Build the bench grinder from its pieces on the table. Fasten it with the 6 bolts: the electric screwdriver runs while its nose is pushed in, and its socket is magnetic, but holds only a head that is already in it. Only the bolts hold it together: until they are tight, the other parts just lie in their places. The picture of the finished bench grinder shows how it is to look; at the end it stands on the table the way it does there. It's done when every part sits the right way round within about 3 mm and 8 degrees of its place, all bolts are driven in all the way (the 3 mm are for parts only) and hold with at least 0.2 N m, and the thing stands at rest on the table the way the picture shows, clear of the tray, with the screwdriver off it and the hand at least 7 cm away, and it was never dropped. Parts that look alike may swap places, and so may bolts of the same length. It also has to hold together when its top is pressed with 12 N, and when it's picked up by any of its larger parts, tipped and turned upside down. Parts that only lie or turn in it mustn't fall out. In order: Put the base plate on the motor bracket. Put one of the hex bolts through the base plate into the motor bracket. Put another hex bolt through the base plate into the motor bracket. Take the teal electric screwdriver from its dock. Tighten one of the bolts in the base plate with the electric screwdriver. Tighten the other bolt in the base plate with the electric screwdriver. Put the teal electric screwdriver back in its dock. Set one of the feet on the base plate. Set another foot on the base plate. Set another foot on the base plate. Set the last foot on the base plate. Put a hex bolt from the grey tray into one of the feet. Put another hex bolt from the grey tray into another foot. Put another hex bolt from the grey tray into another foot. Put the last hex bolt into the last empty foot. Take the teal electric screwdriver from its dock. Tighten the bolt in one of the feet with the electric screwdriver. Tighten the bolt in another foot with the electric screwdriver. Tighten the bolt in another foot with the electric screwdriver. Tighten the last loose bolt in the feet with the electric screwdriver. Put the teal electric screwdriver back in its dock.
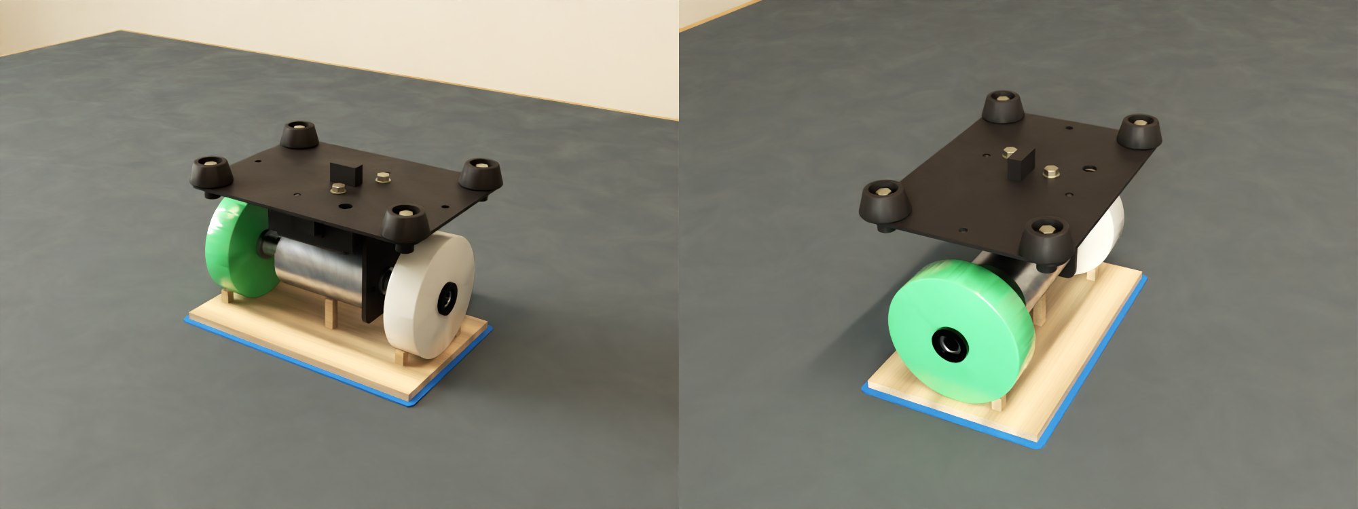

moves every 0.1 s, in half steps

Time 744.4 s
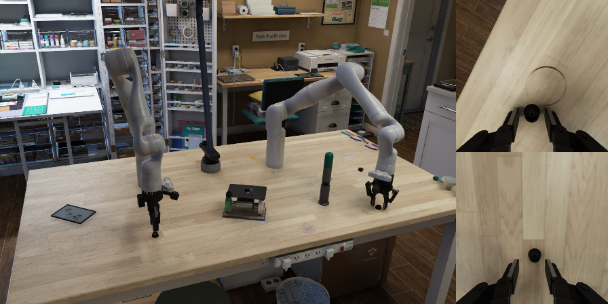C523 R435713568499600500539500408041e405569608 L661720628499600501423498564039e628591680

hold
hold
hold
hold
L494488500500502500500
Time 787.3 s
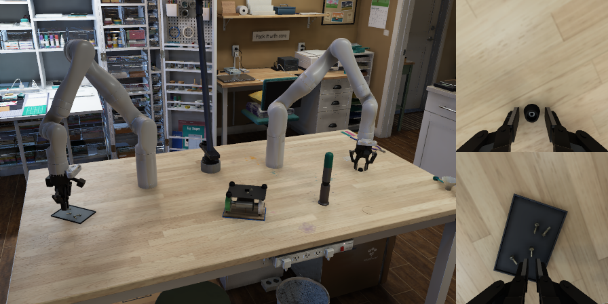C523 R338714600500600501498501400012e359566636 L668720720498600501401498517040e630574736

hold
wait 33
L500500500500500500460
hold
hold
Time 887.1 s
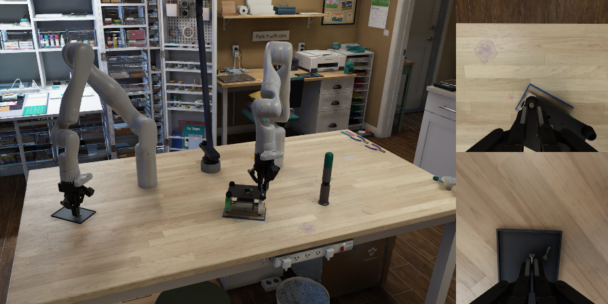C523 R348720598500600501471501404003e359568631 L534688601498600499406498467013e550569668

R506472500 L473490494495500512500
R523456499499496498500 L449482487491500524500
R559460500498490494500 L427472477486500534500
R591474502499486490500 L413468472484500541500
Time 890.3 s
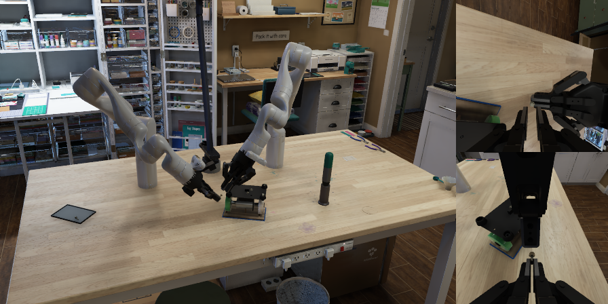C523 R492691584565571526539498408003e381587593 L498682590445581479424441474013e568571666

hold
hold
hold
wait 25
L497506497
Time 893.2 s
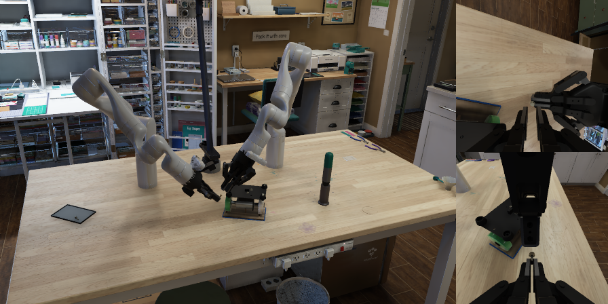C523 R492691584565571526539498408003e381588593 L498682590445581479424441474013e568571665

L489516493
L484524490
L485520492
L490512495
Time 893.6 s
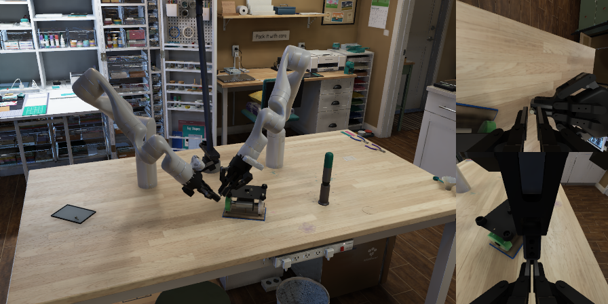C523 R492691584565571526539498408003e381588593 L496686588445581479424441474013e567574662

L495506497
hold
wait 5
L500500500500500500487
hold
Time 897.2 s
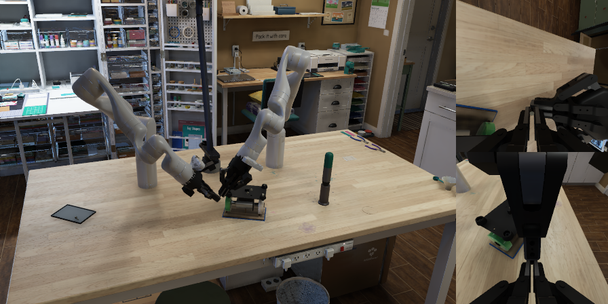C523 R492691584565571526539498408003e381588593 L495686588445581479424441474006e567574662

hold
hold
hold
R487498498 L508490504
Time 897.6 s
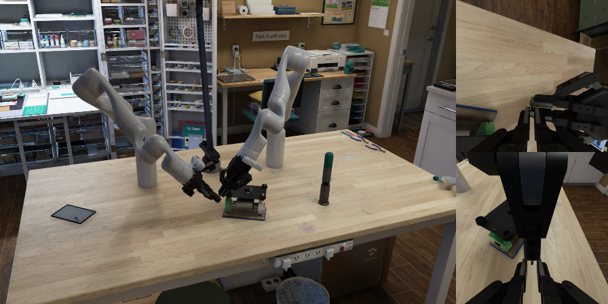C523 R492691584565571526539498408015e381588593 L495687588445581479424441474006e567574662

R466494492499500504500 L516476510
R445498493493500517500 L520472529505500488500
R431508501487500532500 L519484557510500474500
R422516511483500544500 L513494580515500463500
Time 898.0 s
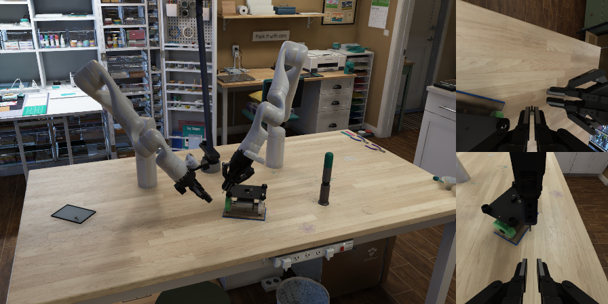C523 R482691583557579523539498408015e382579600 L499683594451585482419448472006e563569668

R418516512481500550500 L518496587517500456500
R418516512479500553500 L516500594518500452500
R420518512479500553500 L512502595517500450500
R420518513481506550500 L511506587515500455500
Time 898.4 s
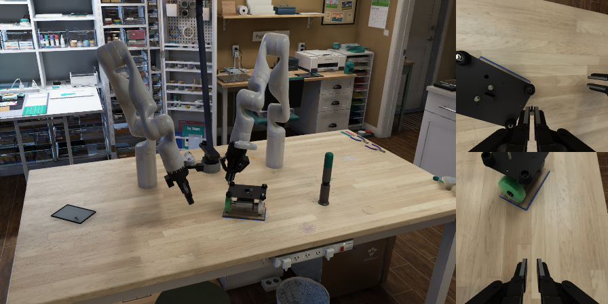C523 R465695585525596511539500408015e399564616 L502683613479598493408478468006e545562680

R418516514484516547500e592460569 L512510576514500464500
R420512512489530537494 L509514560511500475500
R433508507493542523500 L505518542506500485500
R442506504497550511500 L504516524
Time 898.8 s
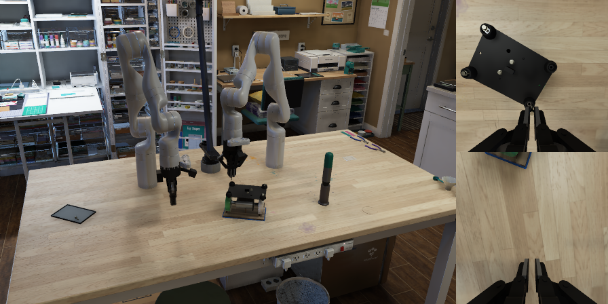C523 R448698587501600501520501402008e412558627 L504685626497600499406497467006e537562684

R449508504499554504500 L502510512
R449508504499556503500
R450506502498554501500
R451504503500554500500
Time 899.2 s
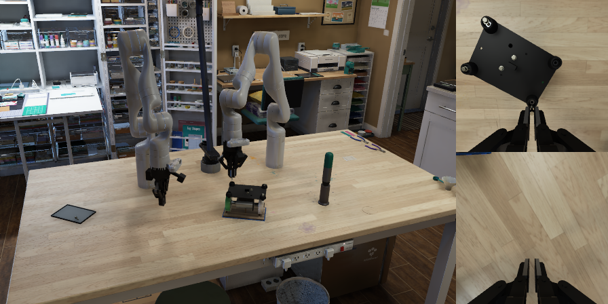C523 R437700588500600500481500402008e411556630 L504687627498600499406498467006e536562684

R451502503500554500500
R453502503501554502500
R452502501501554502500
R453504503500554500500
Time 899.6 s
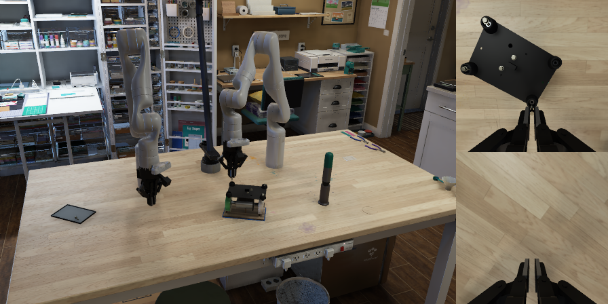C523 R427700588500600500448500414008e410555632 L504687627498600500406498467006e536562684

R453502503500554500500
R454502502500554500500
R454504502500554500500
R452506501500554500500
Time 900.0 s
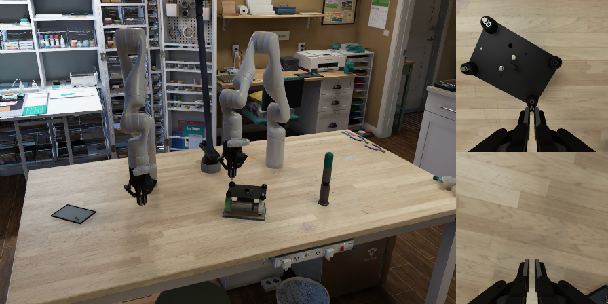C523 R416701589500600501419501441008e408555634 L504687627498600500406498467006e536562684

R452506501500554500500
R450504502501554502500
R453504503501554502500
R452504501500554500500
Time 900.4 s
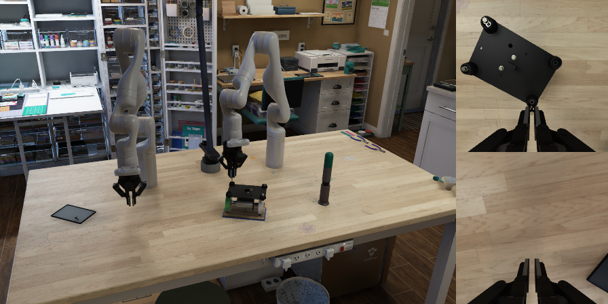C523 R404702590500600500402500482008e407555633 L504687627498600500406498467006e536562684

R452506501500554500500
R452504501500554500500
R452504501501552502500
R450504502501552502500
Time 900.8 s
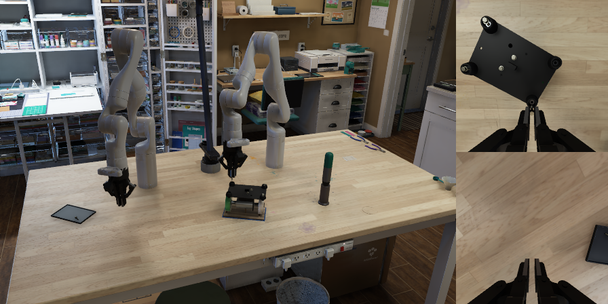C523 R393703592501600500402501521008e406555632 L504687627498600499406498467006e536562684

R453506503500554500500
R453506503500554500500
R452504501500554500500
R452502501501554502500
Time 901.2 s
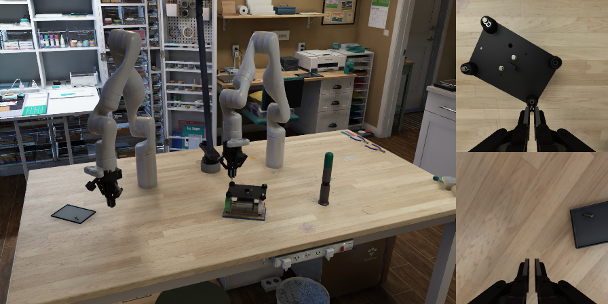C523 R383704594501600500418501557008e404556629 L504687627498600499406498467006e536562684

R452502501501554502500
R452504501500554500500
R450504502498554501500
R450504502500554500500
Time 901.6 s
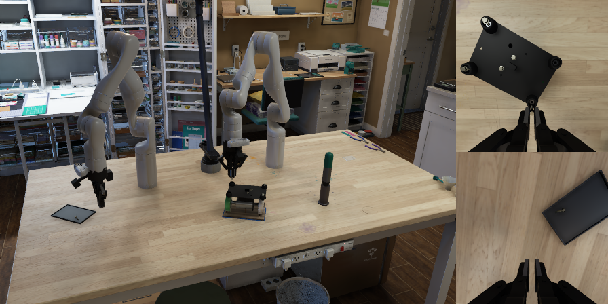C523 R374705595501600500447501585008e402558626 L504687627498600499406498467006e536562684

R452504501500554500500
R452506501500554500500
R453506503501554502500
R451506503501554502500
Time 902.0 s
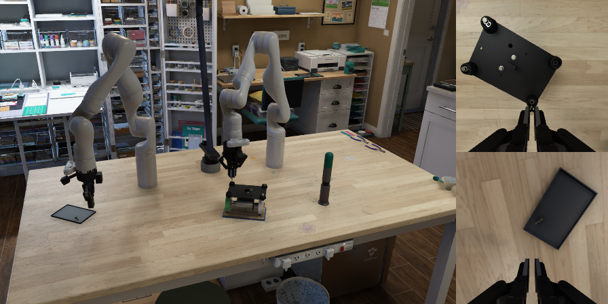C523 R365705596500600500484500599008e400560622 L504687627498600499406498467006e536562684

R453506505500554500500
R453504503500554500500
R451504505500554500500
R453506503500554500500
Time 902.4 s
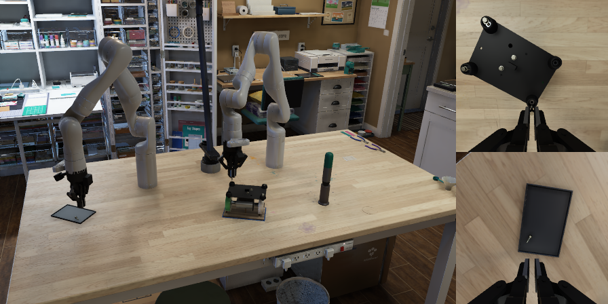C523 R356707597500600500523500597008e397563617 L504687627498600499406498467006e536562684

R461512502500554500500
R477522501500550500500
R487532500500548500500
R498532501500540500500
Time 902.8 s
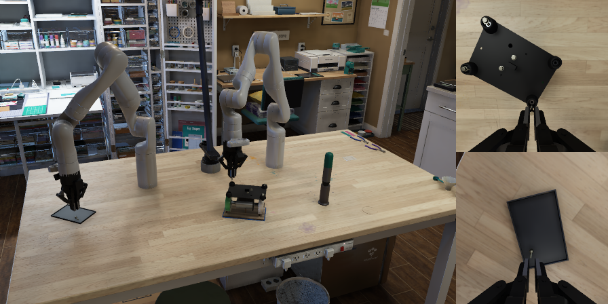C523 R351711598500600500557500582008e395568611 L504687627498600499406498467006e536562684

R501526502501528502500
R500514500501516502500
hold
hold
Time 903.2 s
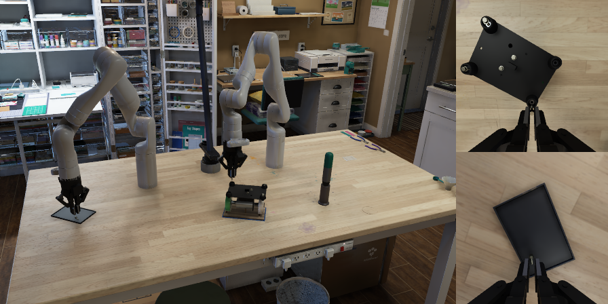C523 R351714598499600500569500573008e395570607 L504687627498600500406498467006e536562684

R502500499
hold
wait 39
L499504498
L501512497
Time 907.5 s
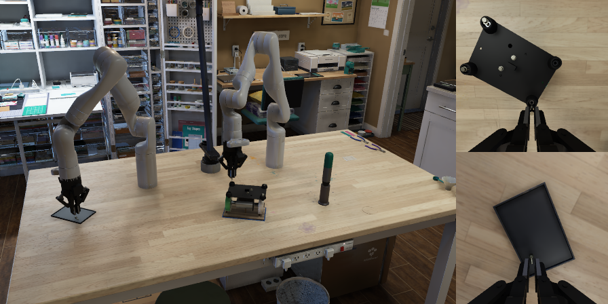C523 R352714598499600500568500573008e395570607 L504687627498600499406498467006e536562684

L501518497
L502514499
L500508500
L500506500
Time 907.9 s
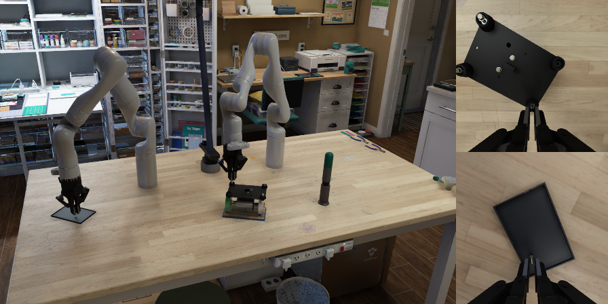C523 R352714598499600500568500573008e395570607 L504690627498600500406498467006e536563682

L500506500
L500504500
L500502500
hold
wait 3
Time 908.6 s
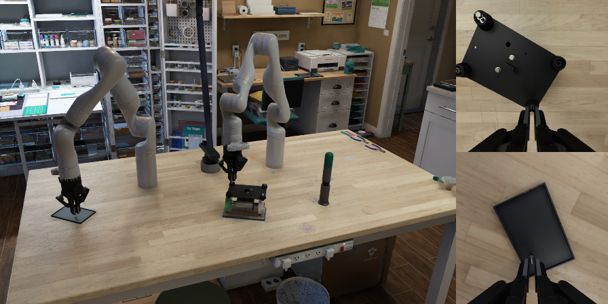C523 R352714598499600500568500573008e395570607 L504690627498600500406498467006e536563682

hold
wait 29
R504504494500496500500 L500504500
R510510491500490500500 L500506500
R511518488500490500500 L500508500
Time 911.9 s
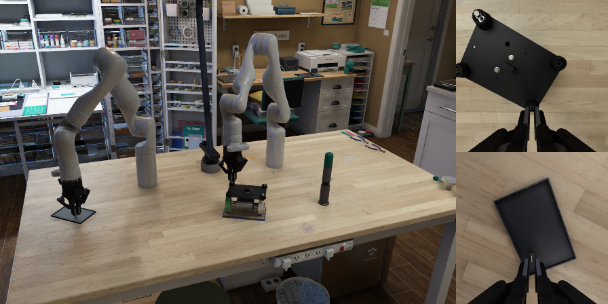C523 R353716596499600500565500576008e395571607 L504691627498600500406498467006e535563682

R508524491500492500500
R502520499 L500504500
R494512506 L500502500500500500515
R487504513 L500500500500500500507
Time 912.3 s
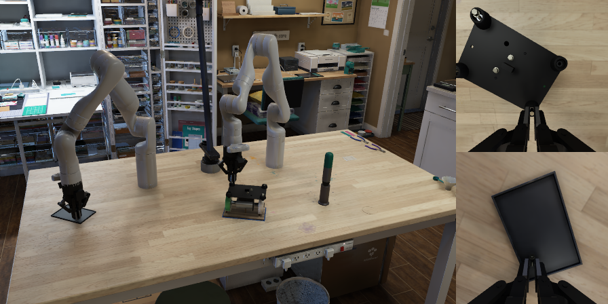C523 R352719596499600500563500578009e393573604 L504692627498600500406498467007e535564681

R488502514
R490500514498500501497
R490500514 L500500500
R493500511
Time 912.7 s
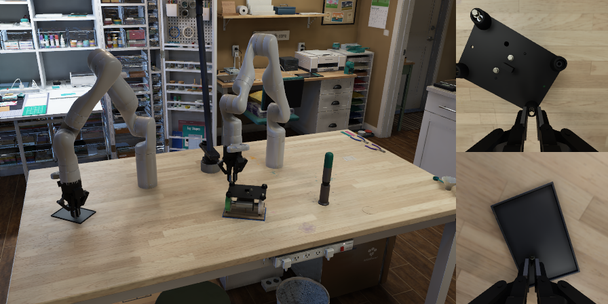C523 R350718599499600499563502578004e391572606 L504692627498600499406498467013e535564681

R495502504502500499504
R503508501 L500494500
R506508498 L501484502
R507508496 L500480500
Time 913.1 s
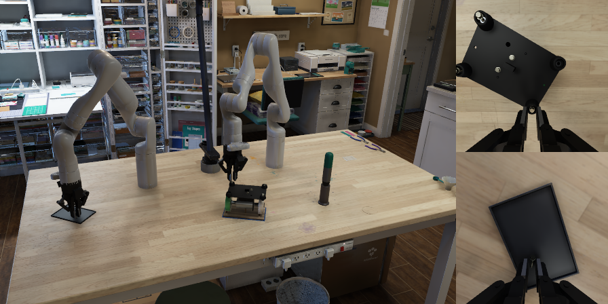C523 R350719599499600500563500578011e390573605 L504690627498600499406498467013e536563682

R503502495 L498484501
R503504497 L500492500
R502506499
L501500502
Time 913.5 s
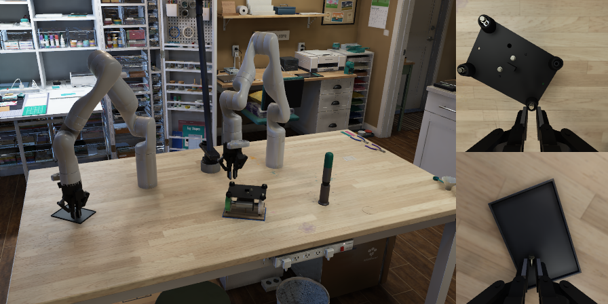C523 R351720599499600500563500578011e391573605 L504688627498600499406498467013e536562683

hold
hold
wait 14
R503500497
R504500494
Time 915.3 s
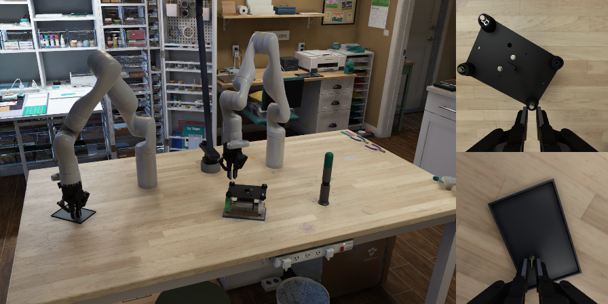C523 R351720598499600500563500578011e391573605 L504688627498600499406498467013e536562683

hold
hold
hold
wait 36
R500500500500500500489
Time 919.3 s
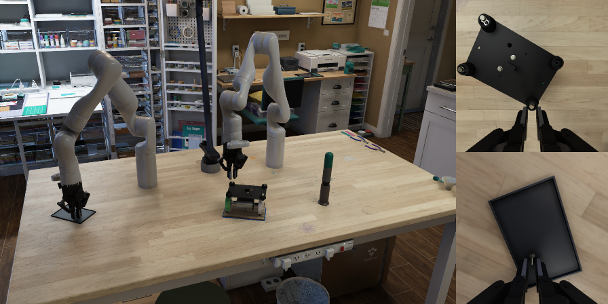C523 R351720598499600500563500578011e391573605 L504688627498600499406498467013e536562683

hold
hold
hold
R502496499 L501498496499500503500
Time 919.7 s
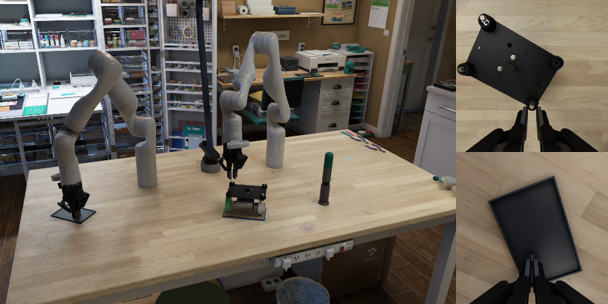C523 R351720598499600500563500578003e391573605 L504688627498600499406498467013e536562683

R503476501500498500500 L500492481496500508500
R508460499498492501500 L498486463494500515500
R523464501500474500500 L496478442491500524500
R542480501503458501500 L496474430489500531500
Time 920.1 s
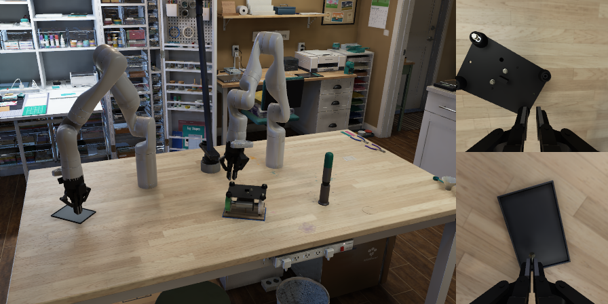C523 R355714598499600500553500585003e395569609 L504685618486599494407485467013e541562682

R550488498501448502500 L499470418486500534500
R552492498501446502500 L499470412486500536500
R552494500501446502500 L499472408485500538500
R555494501501446502500 L496476411485500538500
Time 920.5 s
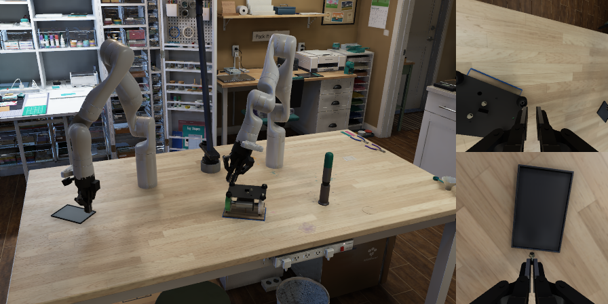C523 R364712598498600500516500599003e400565615 L503679600462591485414459470013e554563676

R553494502501446502500 L486492425486500536500
R553494502501446502500 L479508442489500531500
R553492502500446500500 L478522465492500521500
R555492501500446500500 L484522482494500515500
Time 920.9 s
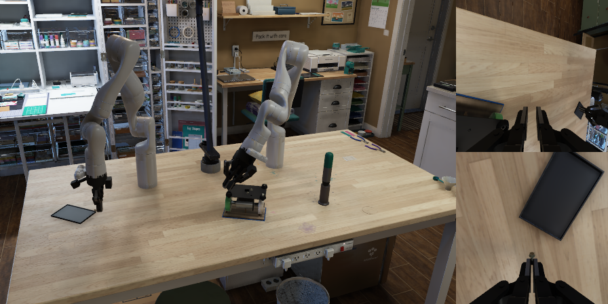C523 R374711598497600499477500597003e404561620 L499680589446582479423442474013e565569667

R552492500498446501500 L488514495
R553494502499446503500
R552494500499446503500
R553494502501446502500
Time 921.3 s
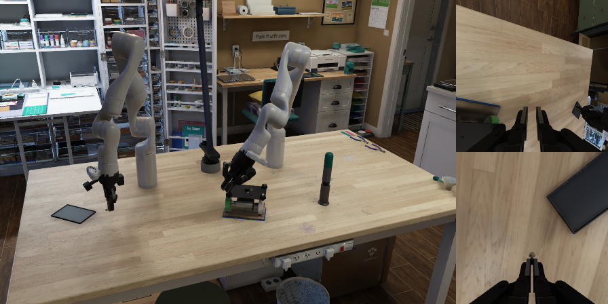C523 R385710597496600497441500581003e408558625 L499682589444580479424441474013e568571666

R551492502498446501500
R554494504498446501500
R553494502498446501500
R551494500498446501500
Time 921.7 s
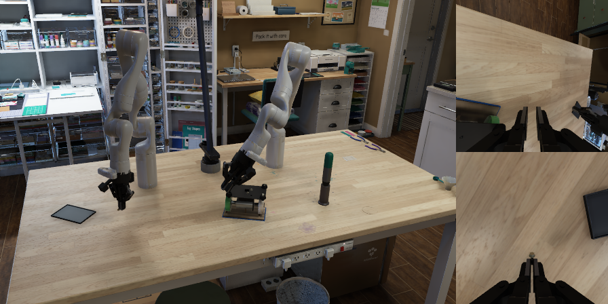C523 R395708596497600495414500551003e410556629 L498682589444580479424440474013e568571666

R549492503500446500500
R551492502497446499500
R552492500497446499500
R553494502498446501500
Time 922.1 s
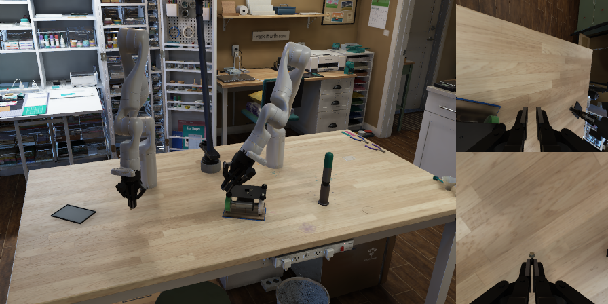C523 R406707595499600493401500514003e411555633 L498682589444580479424440474013e568571666

R552494500498446501500
R552494500499446498500
R552494500499446498500
R552494500497446499500
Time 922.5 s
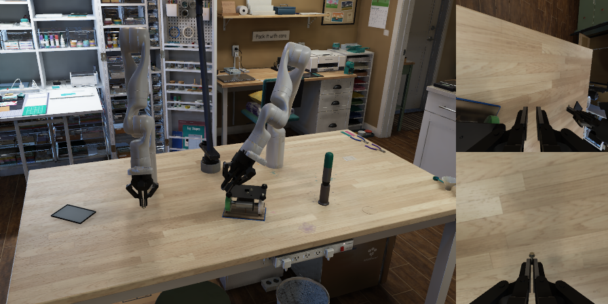C523 R417705594502600492403500474003e412554635 L498682589444580479424440474013e568571666

R553494502497446499500
R552492500497446499500
R552492500499446498500
R551494500499446498500
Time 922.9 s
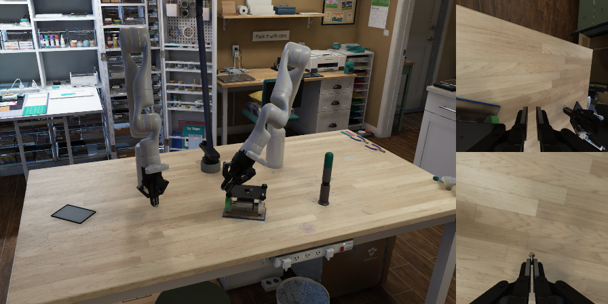C523 R428704593505600492418499443003e412554636 L498682589444580479424440474013e568571666

R552496500499446498500
R552496500499446498500
R552496498499446498500
R550494498499446498500
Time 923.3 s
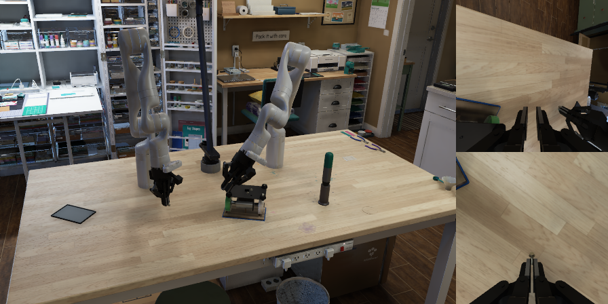C523 R441703593509599494451499413003e412555633 L498682589444580479424440474013e568571666

R550494498499446496500
R551492500501446497500
R551494500501446497500
R551492502501446497500
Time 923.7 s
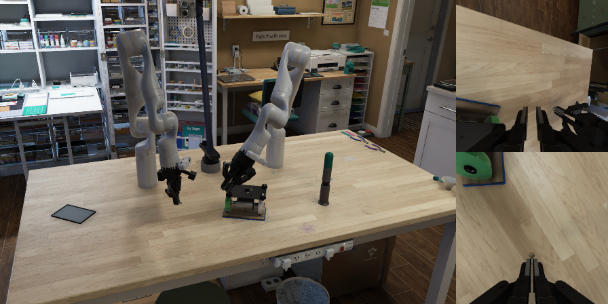C523 R453701593511599499488500401003e411557629 L498682589444580479424440474013e568571666

R551494502501446497500
R554494497499446496500
R559494495501448491500
R565488492505452482500
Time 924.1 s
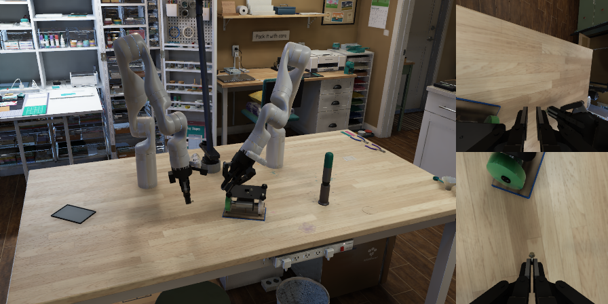C523 R466700593515599504527499404003e410560623 L498682589444580479424440474013e568571666

R571482485509466470500
R573480480514480460500
R574476476519492454500
R570476475520498451500e406576419
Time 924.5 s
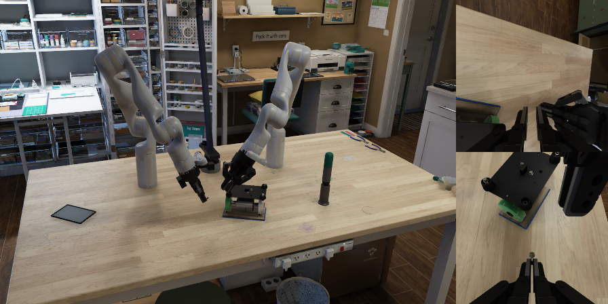C523 R481695589540590516540499408003e397569609 L499682589444580479424440474013e568571666

R563478473520502451500
R555482476517502455500
R542486480514502466500
R530490488509502476500
